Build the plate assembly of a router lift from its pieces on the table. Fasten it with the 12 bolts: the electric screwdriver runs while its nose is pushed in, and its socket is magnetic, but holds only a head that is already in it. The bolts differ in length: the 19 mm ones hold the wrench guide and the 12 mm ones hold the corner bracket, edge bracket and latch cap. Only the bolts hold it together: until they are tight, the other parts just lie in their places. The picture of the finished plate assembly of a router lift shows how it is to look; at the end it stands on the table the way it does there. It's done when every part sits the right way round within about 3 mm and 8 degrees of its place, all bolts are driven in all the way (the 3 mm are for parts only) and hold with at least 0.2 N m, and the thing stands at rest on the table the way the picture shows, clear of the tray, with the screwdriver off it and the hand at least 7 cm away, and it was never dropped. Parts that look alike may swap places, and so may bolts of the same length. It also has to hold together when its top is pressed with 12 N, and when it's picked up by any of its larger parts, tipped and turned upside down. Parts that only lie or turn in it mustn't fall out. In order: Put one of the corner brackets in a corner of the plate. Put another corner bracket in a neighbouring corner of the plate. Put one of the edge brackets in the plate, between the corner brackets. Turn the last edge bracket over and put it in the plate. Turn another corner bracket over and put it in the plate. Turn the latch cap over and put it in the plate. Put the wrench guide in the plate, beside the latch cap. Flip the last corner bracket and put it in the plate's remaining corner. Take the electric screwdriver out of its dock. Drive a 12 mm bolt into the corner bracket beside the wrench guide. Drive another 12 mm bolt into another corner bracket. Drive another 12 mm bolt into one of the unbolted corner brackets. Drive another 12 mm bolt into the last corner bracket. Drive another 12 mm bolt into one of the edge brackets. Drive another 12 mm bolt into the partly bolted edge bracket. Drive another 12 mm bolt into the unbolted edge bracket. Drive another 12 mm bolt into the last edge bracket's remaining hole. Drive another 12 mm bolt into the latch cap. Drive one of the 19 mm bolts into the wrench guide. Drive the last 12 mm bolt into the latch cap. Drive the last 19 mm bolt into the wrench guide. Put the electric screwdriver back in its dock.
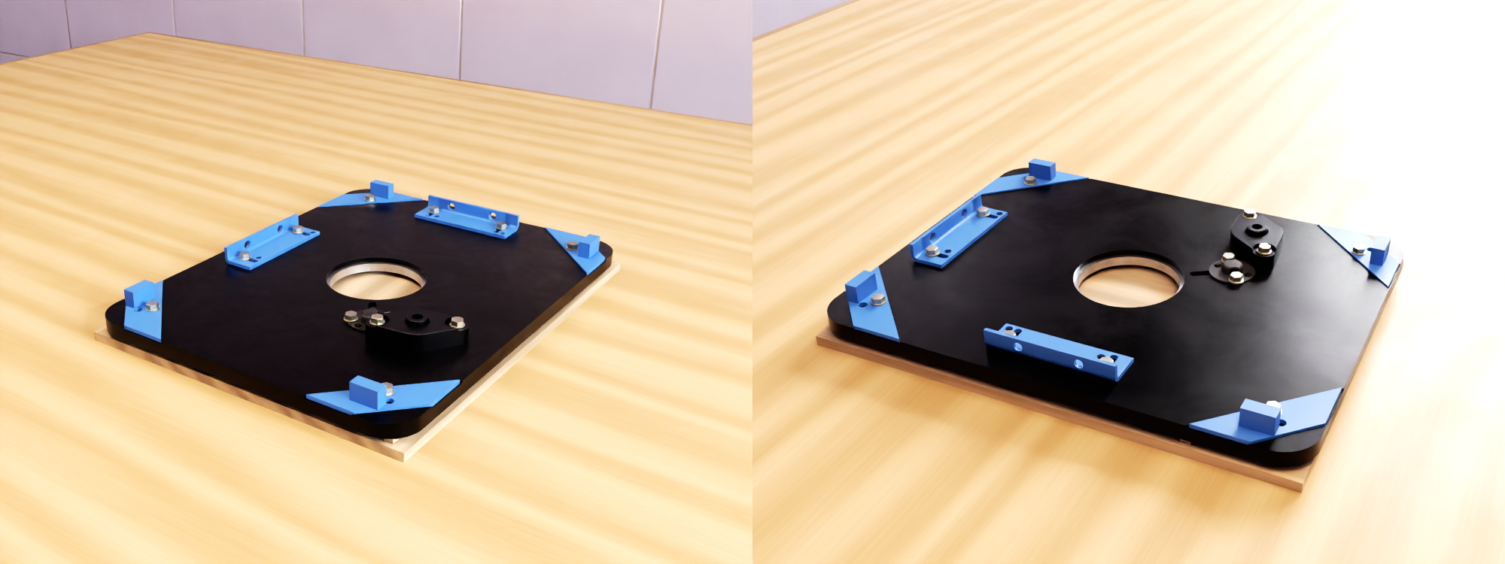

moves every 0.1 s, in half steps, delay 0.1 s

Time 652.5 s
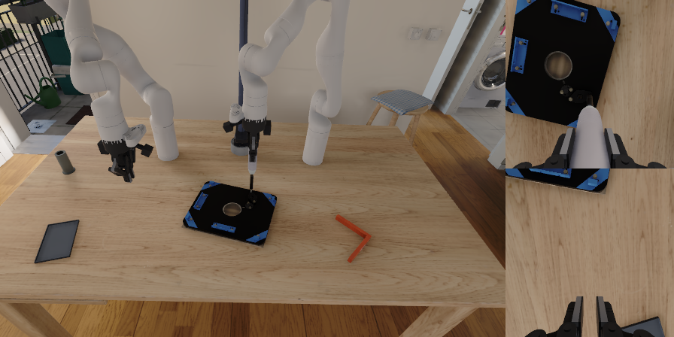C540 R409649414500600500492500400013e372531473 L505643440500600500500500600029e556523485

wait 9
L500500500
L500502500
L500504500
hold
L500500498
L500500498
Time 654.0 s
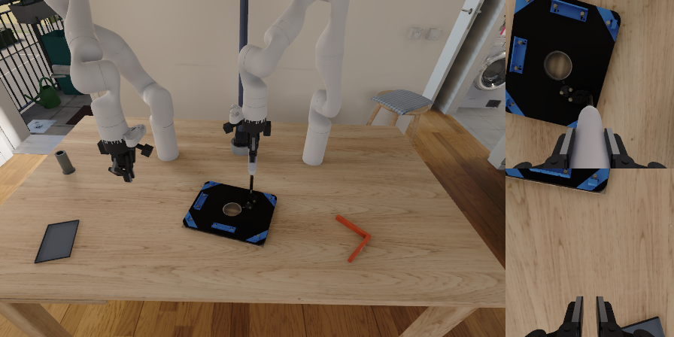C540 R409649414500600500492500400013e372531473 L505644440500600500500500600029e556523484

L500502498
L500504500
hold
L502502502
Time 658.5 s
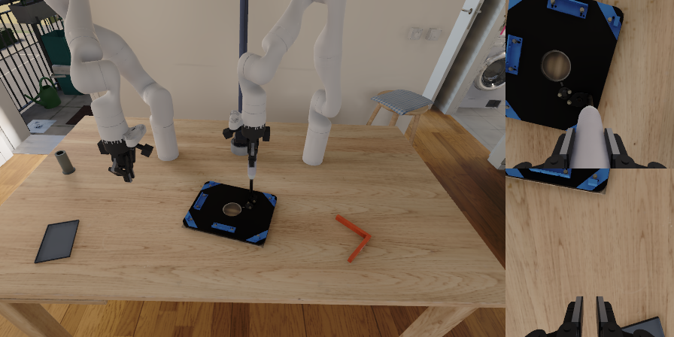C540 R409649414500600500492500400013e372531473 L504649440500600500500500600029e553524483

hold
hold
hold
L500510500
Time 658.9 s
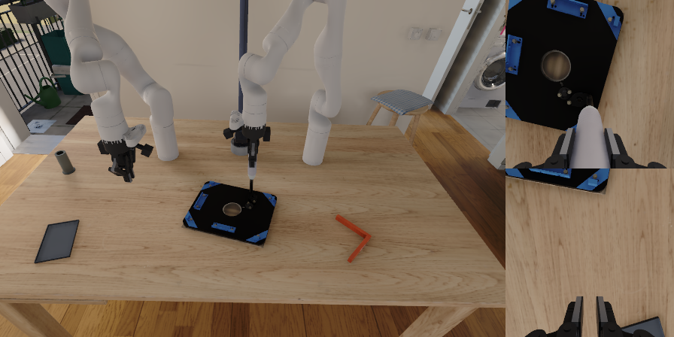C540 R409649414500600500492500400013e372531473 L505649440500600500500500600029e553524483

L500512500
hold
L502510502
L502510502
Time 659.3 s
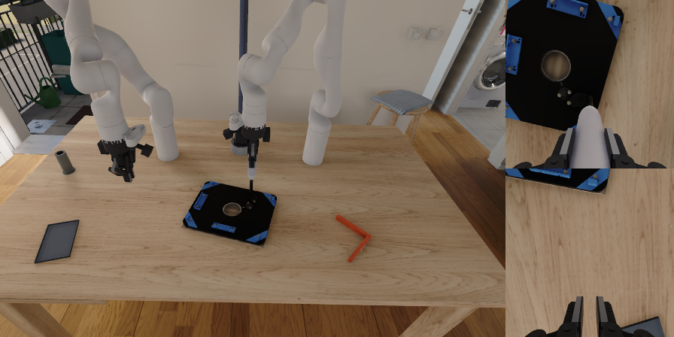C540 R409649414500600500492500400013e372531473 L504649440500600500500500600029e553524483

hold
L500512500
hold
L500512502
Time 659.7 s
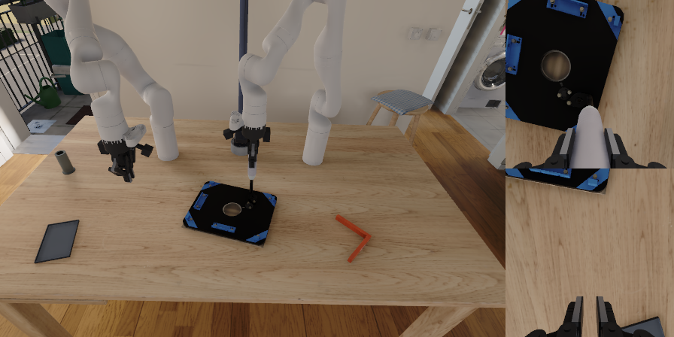C540 R409649414500600500492500400013e372531473 L504649440500600500500500600029e553524483

L502512502
hold
L502512502
hold
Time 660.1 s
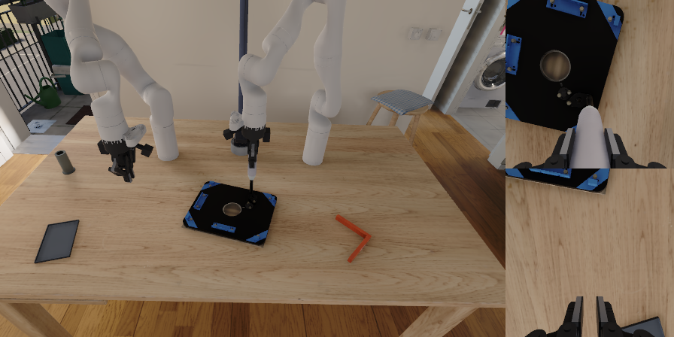C540 R409649414500600500492500400013e372531473 L504650440500600500500500600029e553524483

hold
hold
L500510502
hold
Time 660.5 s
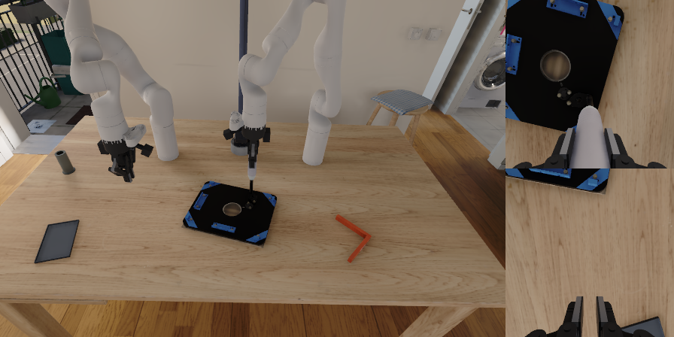C540 R409649414500600500492500400013e372531473 L504650440500600500500500600029e553524483

L500508502
L500498502
L500486500
L500476500
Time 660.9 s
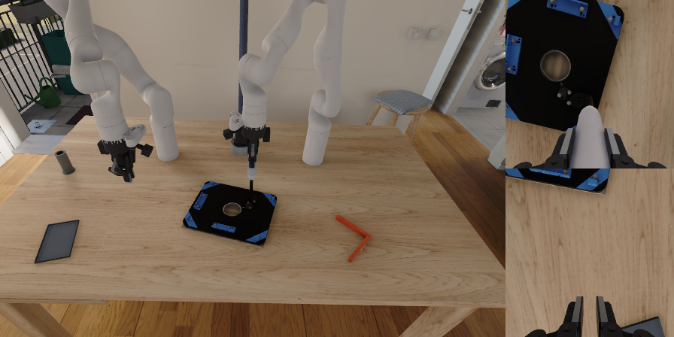C540 R409649414500600500492500400013e372531473 L504649440500600500500500600029e553524483

L500462500
L500450500
L502452502
L502462500
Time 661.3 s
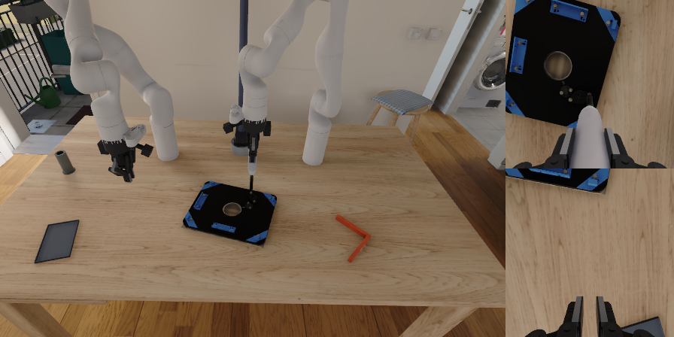C540 R409649414500600500492500400013e372531473 L505642441500600500500500600029e556522485

L502478500
L500490500
hold
L500498500
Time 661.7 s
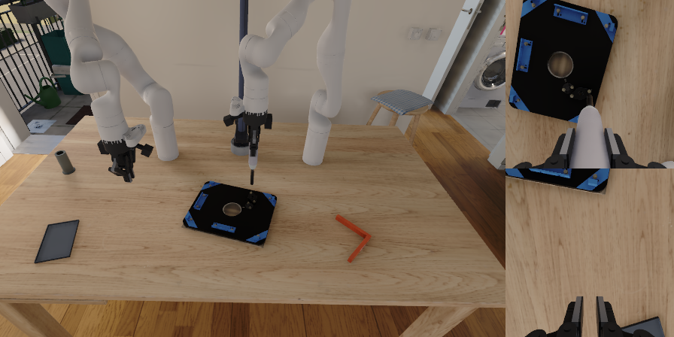C540 R409649414500600500492500400013e372531473 L505637441500600500500500600029e558522487

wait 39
R500500500500500500540
R504500500502504498540 L495498488500504500500
R508500499504508496540 L487496473500508500500
R516500496505518493538 L477496450500514500500
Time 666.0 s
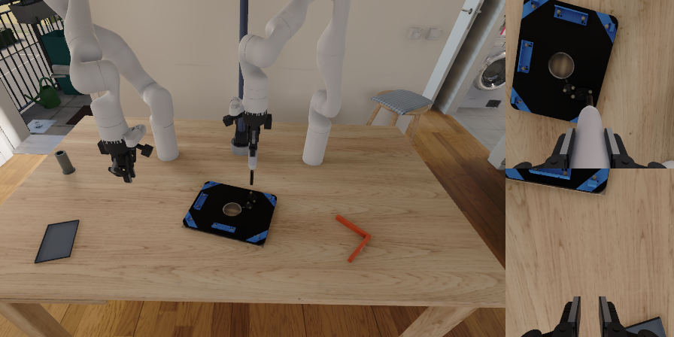C540 R410649414501600501490501401030e372531473 L504637439500600500502500600029e558522487

R524500494509526489500 L469494433500520500500
R530500495511530487500 L466496419500524500500
R532498497513532487500 L463494413500526500500
R534498495513534487500e490516475 L464494419500524500500
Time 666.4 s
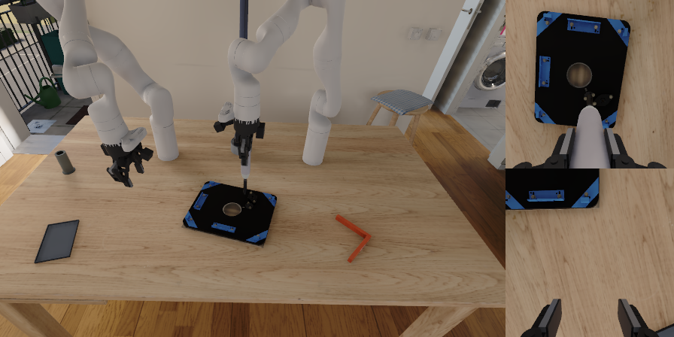C540 R415649413509599506472509404056e371533469 L498636425500600500517500598029e551525477

R531500493513534487500 L467494429500522500500
R531500493515532489500 L475496446500516502500
R531498491515532489500 L482496462500512502500
R533498493517532488500 L490498475
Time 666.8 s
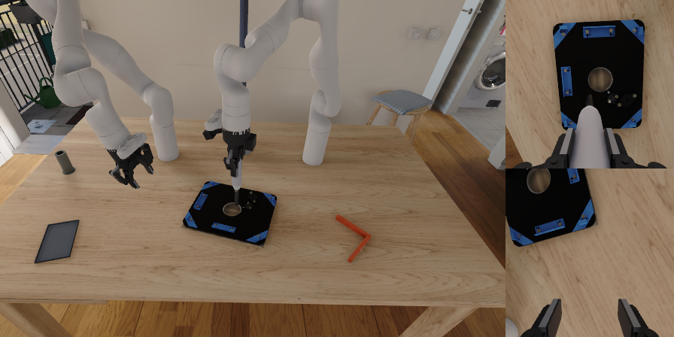C540 R421648412520597513451521416056e370536464 L492635411500600501531499595029e544532466

R531496491517534490500 L492498485498504500500
R531498491519532490500 L497500490e490504501
R531498493519532490500 L497498494
R531500493519532490500
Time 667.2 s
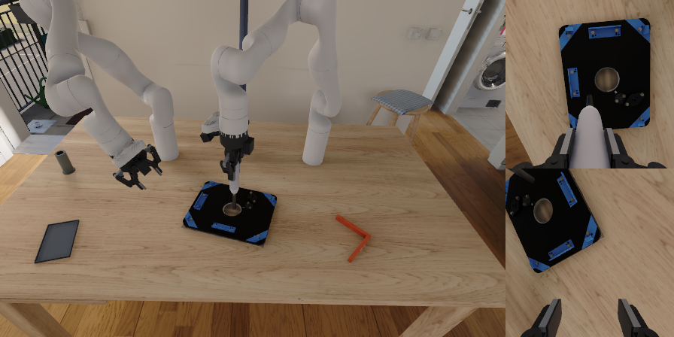C540 R429648410532592520433537436056e369540457 L491635408500600500534500594029e542533463

R533498493519530492500
R531498491521530492500
R533498493523530492500 L500498500
R533496491524530494500
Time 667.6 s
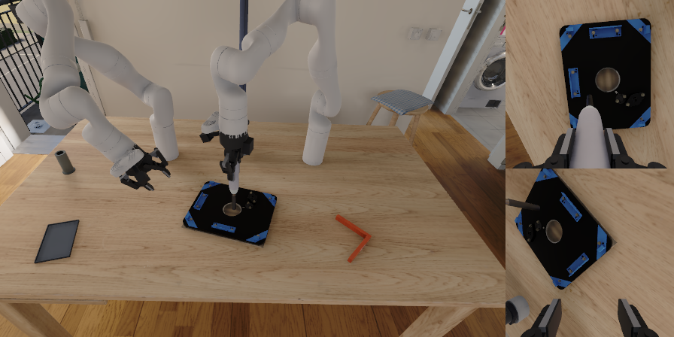C540 R435647409541588525424548456056e369542453 L490635408500600500534500594029e542533463

R533498493525528494500
R531496491525528494500
R527498493525528494500
R529496493526526496500e496524474
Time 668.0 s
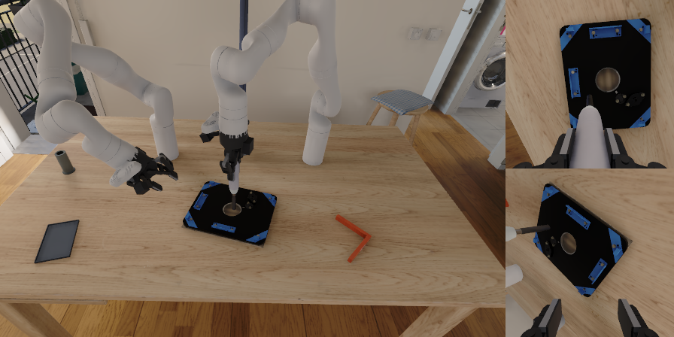C540 R442647407551580531420557482056e370547446 L490635408500600500534500594029e542533464

R527498493528526495500
R529496493528524495500
R531496493528524495500
R531496493530524497500
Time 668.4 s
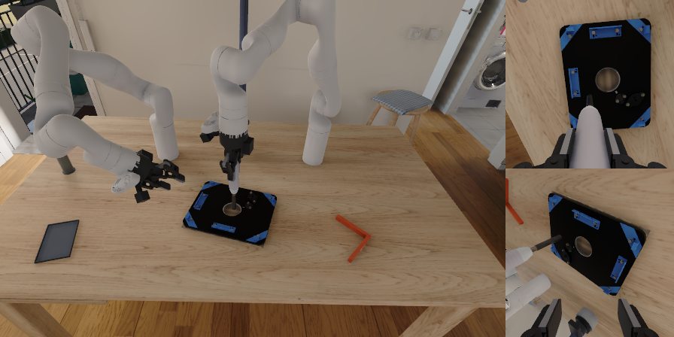C540 R448646406559572536421561509056e369551441 L490635408500600500534500594029e542533464

R529498493530524497500
R531496493530522497500
R529498493532522497500
R532498495532520499500
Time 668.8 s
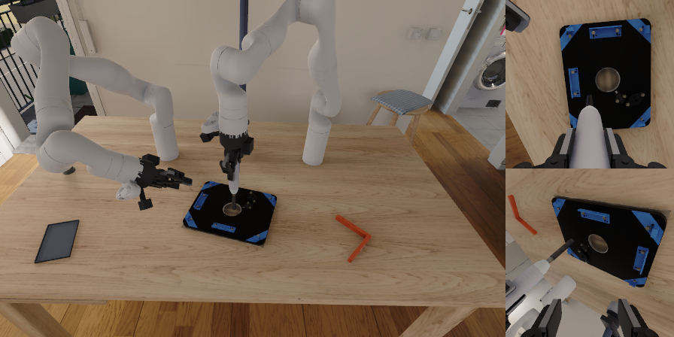C540 R454645404567563540426557535056e371556435 L490635408500600500534500594029e542533464

R529498491532520499500
R533496491532518499500
R531498491534518499500
R533498493534518499500
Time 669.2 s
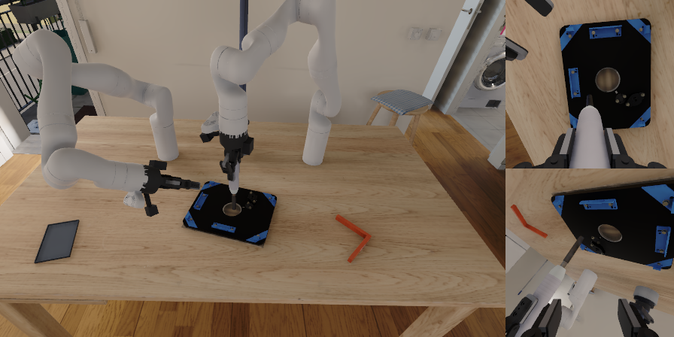C540 R461644403573552544433546558056e373562429 L490635408500600500534500594029e542533464

R534498495534516499500
R533496493534516499500
R531498493536514501500
R531498493536512501500e507538473
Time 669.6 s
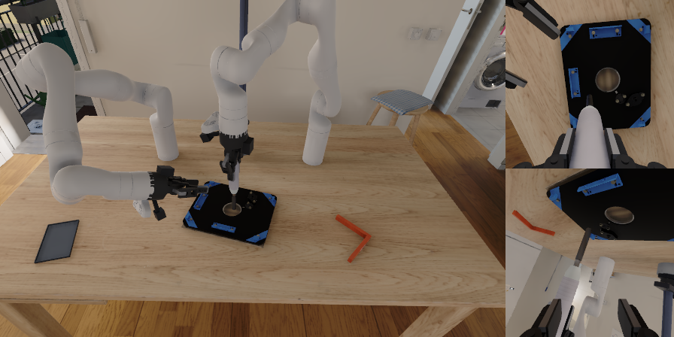C540 R468644401579540547441529575056e375568423 L490635408500600500534500594029e542533464

R531498493536512501500
R542498500534512501500
R555504509532510501500
R560508518524508500500
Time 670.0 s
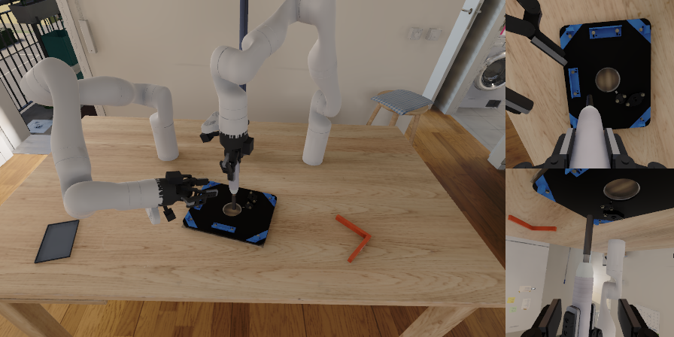C540 R476643401582529549447507585056e377575418 L490635408500600500534500594029e542533464

R552510523512504499500
R536508519
R523506512
R511502505500502500500
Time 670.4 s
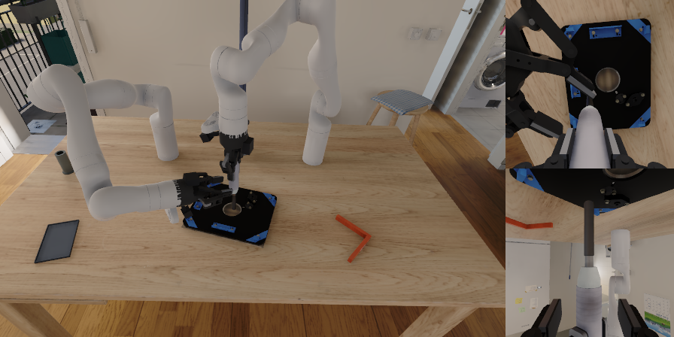C540 R486645405584524549449500586056e382577415 L490635408500600500534500594029e542533463

R507500505
hold
hold
hold
hold
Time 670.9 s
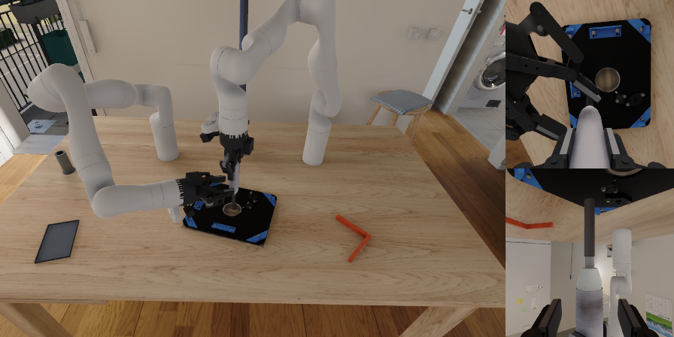C540 R487645405584524549450500586056e382577415 L490635408500600500534500594029e542533463

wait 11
R502502502
R511504507
R519506512
R521506514
R517504510
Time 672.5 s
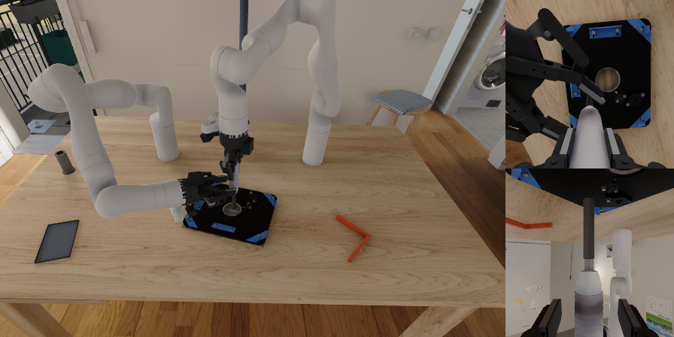C540 R489646407584524549450500586056e383577415 L490635408500600500534500594029e542533463

R513502507
R511502505
R506502503
R504502504
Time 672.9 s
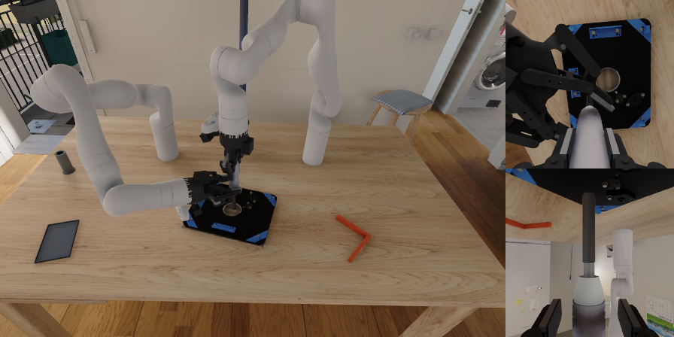C540 R492647409584524549450500586056e385577414 L490635408500600500534500594029e542533463

R504500502
R504500502
R504500502
R502502500
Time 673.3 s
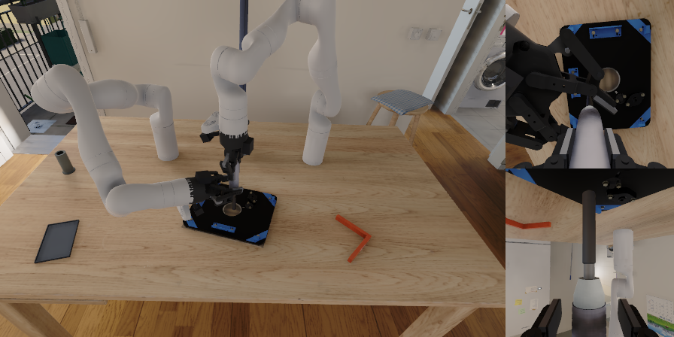C540 R493647409584524549450500586056e385577414 L490635408500600500534500594029e542533463

hold
R500500500500500500460
R500500500500500500460
R500500500500500500460
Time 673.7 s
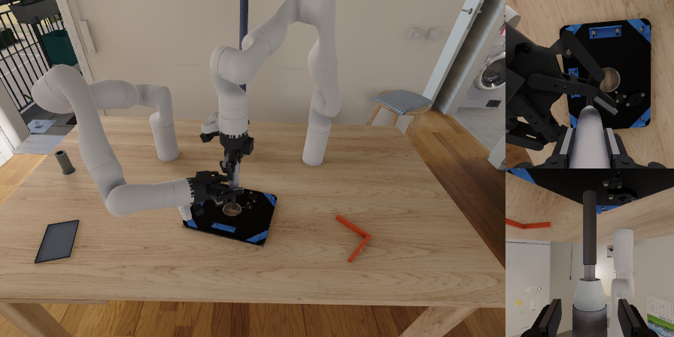C540 R493647409584524549450500586056e385577414 L490635408500600500534500594029e542533463

R500500500500500500462
hold
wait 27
L500500500500500500528
hold
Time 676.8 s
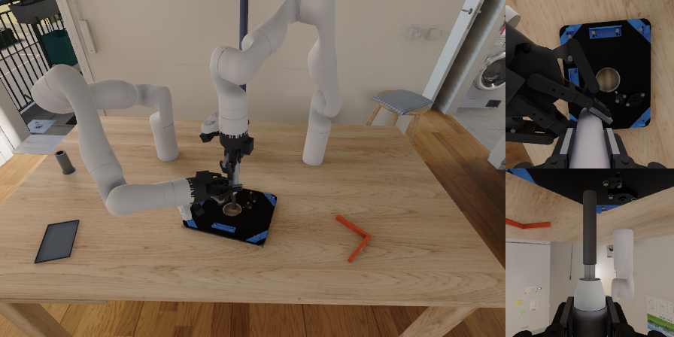C540 R493647409584524549450500586029e385577414 L490635408500600500534500594029e542533463

hold
hold
L500500500
hold
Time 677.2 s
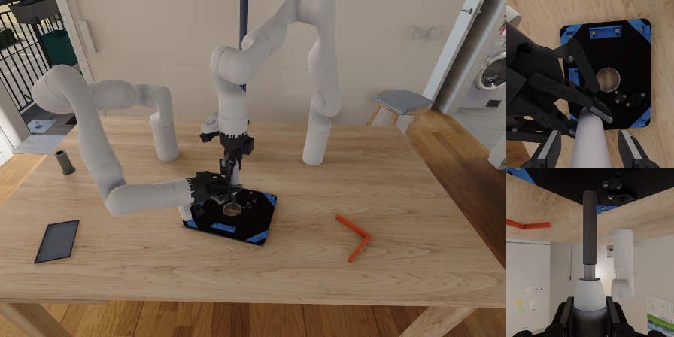C540 R493647409584524549450500586029e385577414 L490635408500600500534500594058e542533463

R498498498 L500498500
R485496493498504502500 L500484500
R465496489498508502500 L500464498
R436494486498514502500 L502436496
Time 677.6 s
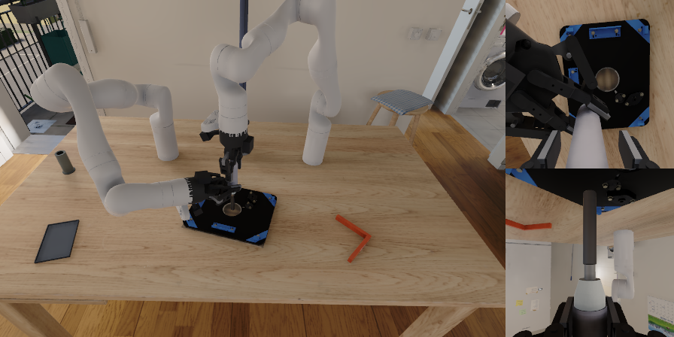C540 R491647408584525547451500587029e385577414 L490633408500600500534500594058e542533464

R412492488500520502500 L510422497
R398488486500522504500e417466558 L532432501
R394488488500522504500 L559458506
R392488486498524504500 L583498510
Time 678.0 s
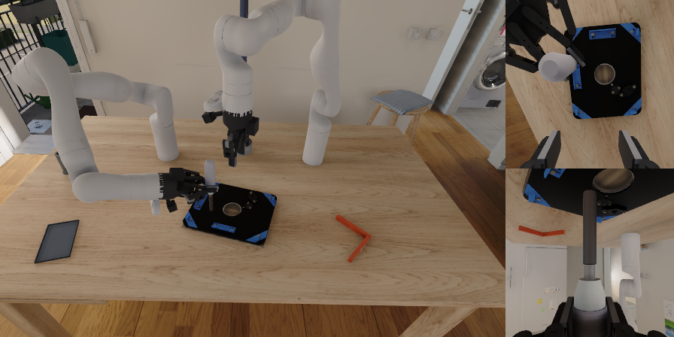C540 R473645405590527535464500593029e371570423 L495619408499600500534501594058e546531466

R390488488498524504500 L593524511
R391486492500524502500 L602538512
R393484498500524502500 L606534512
R392488502500524502500 L604534512
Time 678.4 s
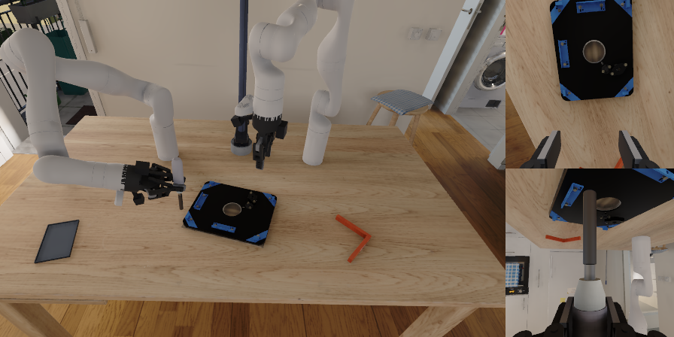C540 R450643403594530518482500598029e357563438 L515624410500600500534500594058e556526472

R392494506500524502500 L599536510
R393496510500526502500e451484577 L597538509
R397490514498524502500 L599540506
R398486522500524502500 L599540506
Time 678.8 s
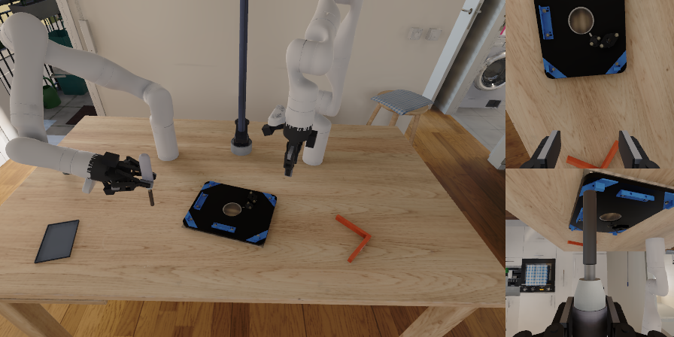C540 R428641405595531500500500600029e347557454 L536632412500600500534500594058e565523478

R396482526500524500500 L599538508
R394484528500526500500 L600538512
R394488530500524500500 L598540515
R395488534500524498500e477492577 L588538512
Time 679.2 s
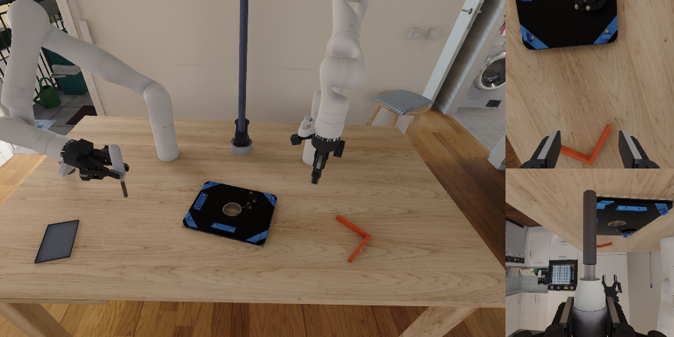C540 R406638410593532482519500598029e342552471 L557640414499600500534500594058e571522480

R395488538498524498500 L577534505
R402490542498524500500 L557526503e501502492
R406492543500524500500 L536518503
R408492547500522498500 L516508502
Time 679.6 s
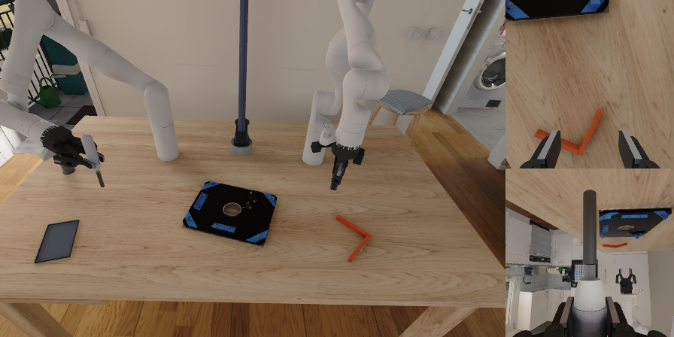C540 R384636418588532466536501593029e338550487 L571647415499600500534500594058e573522479

R407492553500522496500
R407490557498522496500
R407492557498522498500e488508567
R411490559498522498500
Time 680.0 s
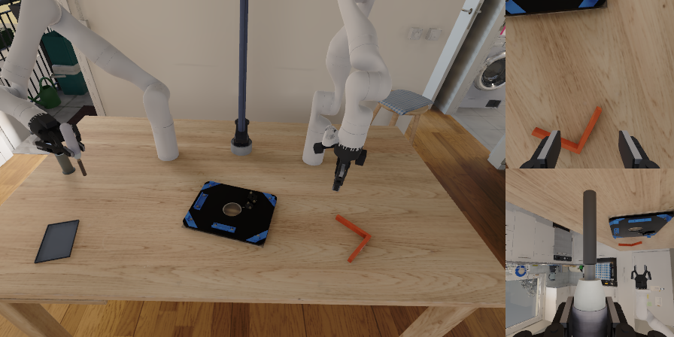C540 R364634430582530451551501586029e337550500 L573647416500600500534500594058e573522479

R411490561498522498500
R414490567498522496500 L500500500
R416492570498520496500
R423492572498520496500
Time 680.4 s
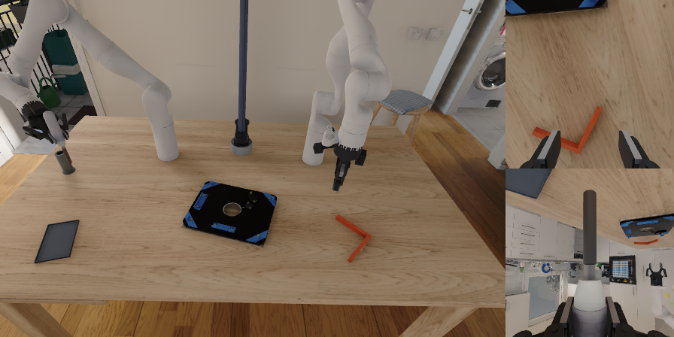C540 R346632443573528438564501577029e335551513 L572647416500600500534500594058e573522479

R427490571498520496500
R431490571498520496500
R429494571498520496500e495522557
R427508571498520496500
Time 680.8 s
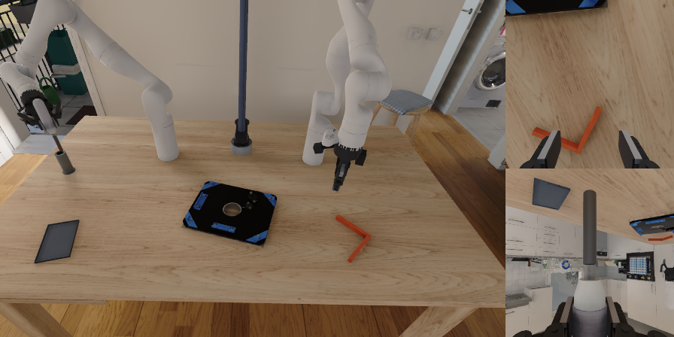C540 R330630458564526428575501566029e334555524 L572647416500600500534500594058e573522479

R428526567498518496500
R452554547498512498500
R480578524
R496586504
